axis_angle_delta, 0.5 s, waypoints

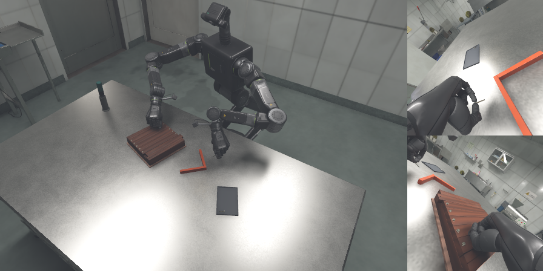R 572 75 36, 22 28 -93, 60 72 36, 0, tips 34 68 98, 21 43 63, 5 40 64, -10 38 59, -22 37 55. L 421 423 32, 0 -1 -100, -28 -96 1, 0, tips 18 -37 106, 19 -54 108, 7 -45 63, -10 -43 57, -22 -41 51. Base. Camera 1042 1152 1059, -43 -59 -68, -81 59 1

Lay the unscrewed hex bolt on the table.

right position: -0.1 -0.2 -1.8; rotation: -0.99 0.03 -0.14 1.5; thumb: -0.1 -1.2 0.9; index: 0.0 -0.1 0.1; middle: 0.0 0.0 0.0; ring: 0.0 0.0 0.1; little: 0.0 0.0 0.0
left position: -3.0 2.0 -1.7; rotation: 0.03 0.01 1.00 5.6; thumb: 0.0 -0.4 -0.2; index: 0.0 0.4 -0.2; middle: 0.0 0.0 0.0; ring: 0.0 0.0 -0.1; little: 0.1 0.1 0.1
base: 0.0 0.0 0.0
